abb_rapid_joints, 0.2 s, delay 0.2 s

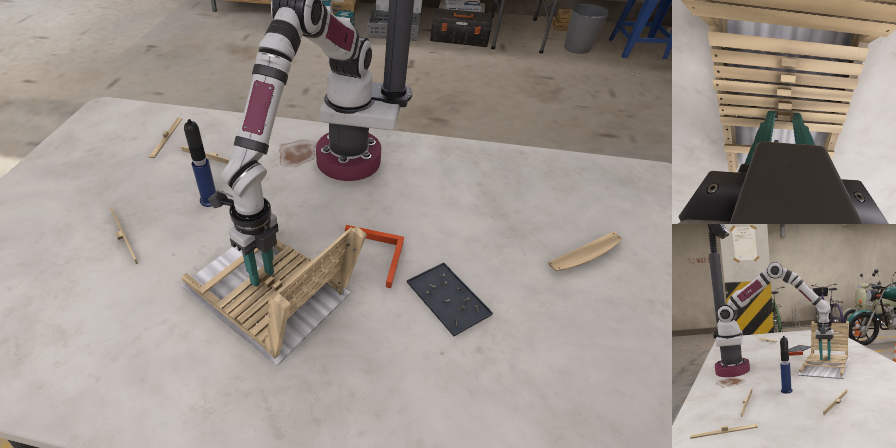R joints 10 47 89 -12 50 -86, 454 -80 51, 2 0 -100, 88 -47 1, 26. Camera 993 191 765, -69 -16 -70, -22 98 -1
MoveAbsJ [10.4,46.8,88.9,-12.1,49.9,-86.2], vmax, fine, tool0;
g_MoveTo 26.1;

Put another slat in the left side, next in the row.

MoveAbsJ [16.0,44.2,86.2,-13.5,57.3,-80.7], vmax, fine, tool0;
